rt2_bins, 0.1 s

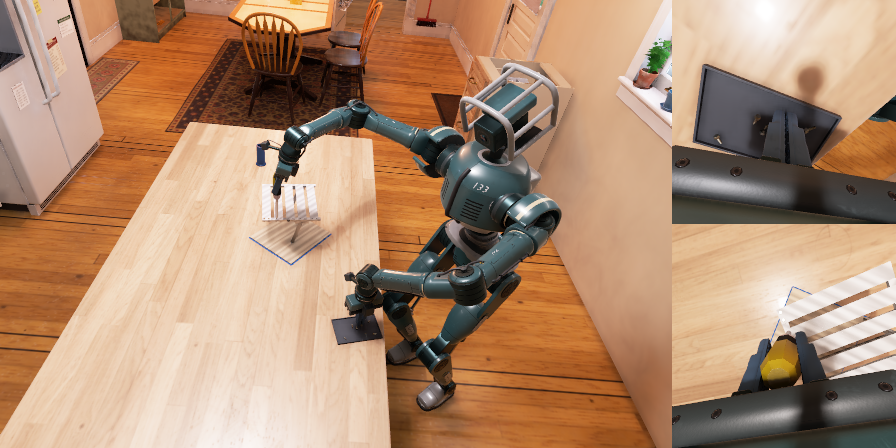R 593 -381 274, 26 -15 -95, -52 -86 0, 28. L 483 68 15, 0 0 -100, -99 11 0, 2. Base. Camera 1070 781 1180, -41 -65 -64, -88 47 9

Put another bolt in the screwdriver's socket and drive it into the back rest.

0 128 128 127 128 128 128 221 128 128 128 128 128 128 255 128 128 128
